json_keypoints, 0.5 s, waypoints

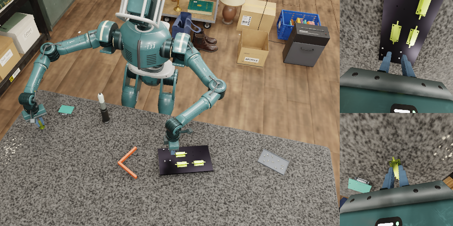R 510 -485 49, 0 0 -100, 71 -71 0, 13. L 527 279 101, 0 1 -100, 95 32 0, 28. Base. Camera 1269 394 1359, -61 -11 -79, -22 97 3
{"right": {"points": [510.0, -484.9, 168.5, 498.1, -472.9, 48.6, 521.6, -496.4, 48.5]}, "left": {"points": [527.8, 277.0, 221.5, 550.1, 286.2, 101.5, 504.3, 270.9, 101.5]}, "base": [0.0, 0.0, 0.000]}

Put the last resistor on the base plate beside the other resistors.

{"right": {"points": [508.4, -474.0, 276.5, 501.3, -466.3, 156.5, 515.5, -480.6, 156.4]}, "left": {"points": [527.4, 278.7, 220.9, 550.3, 286.1, 100.9, 504.5, 270.7, 100.9]}}
